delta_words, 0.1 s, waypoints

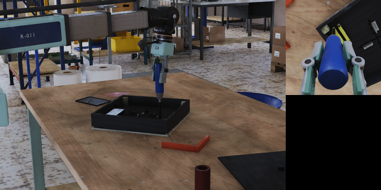R 50 372 1708, -14 99 -10, -61 0 80, 31. Base. Camera 583, -1 25 97, 100 2 0

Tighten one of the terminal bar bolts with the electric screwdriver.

R left 2 down 4 near 2 tipaway 0 close 10 B500500500
